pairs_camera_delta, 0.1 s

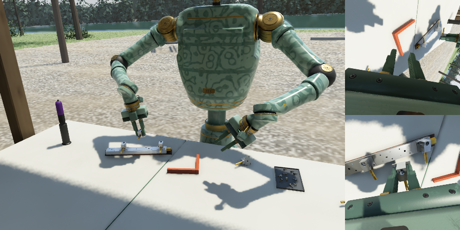R -148 80 1219, 23 91 33, 97 -19 -14, 19. L 186 112 1001, -59 56 58, -55 -81 22, 28. Base. Camera 618, -4 -93 -35

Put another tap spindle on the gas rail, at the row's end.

R: position x=-24 y=+25 z=+25 rotation rx=+0.3 ry=-4.0 rz=+7.0 grip=-19 | L: position x=+50 y=+15 z=-20 rotation rx=-5.9 ry=+7.1 rz=-2.5 grip=+1
